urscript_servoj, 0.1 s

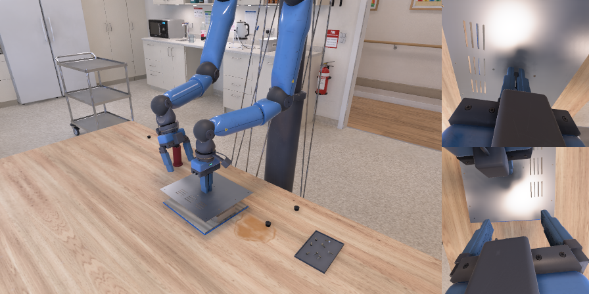R joints -30 23 64 22 -83 -82, 477 104 153, -12 35 -93, 94 33 0, 94. L joints 0 0 86 0 -86 -77, 431 218 92, 0 1 -100, -97 -23 0, 7. Torso joints 832. Base. Camera 844 1015 694, -46 -77 -44, -86 51 0
servoj([-0.5167, 0.3950, 1.1192, 0.3808, -1.4520, -1.4294]) # right
rq_move(0) # right
servoj([0.0053, -0.0014, 1.5051, -0.0064, -1.5031, -1.3423]) # left
rq_move(235) # left
set_torso([0.832])
set_base([0.000, 0.000, 0.0000])

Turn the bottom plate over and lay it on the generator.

servoj([-0.0514, -0.0049, 1.4563, 0.0012, -1.4474, -1.2948]) # left
rq_move(255) # left
set_base([0.000, 0.000, -0.0003])
